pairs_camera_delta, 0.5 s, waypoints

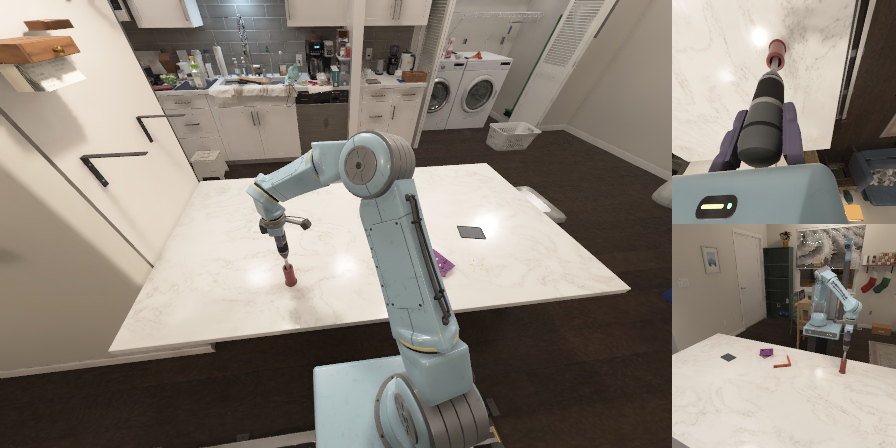R -177 57 719, 1 71 70, 15 69 -71, 38. Base. Camera 1569, 0 -71 -70

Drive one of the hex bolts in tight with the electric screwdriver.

position x=+38 y=-39 z=-34 rotation rx=+0.3 ry=-0.1 rz=+0.0 grip=-10
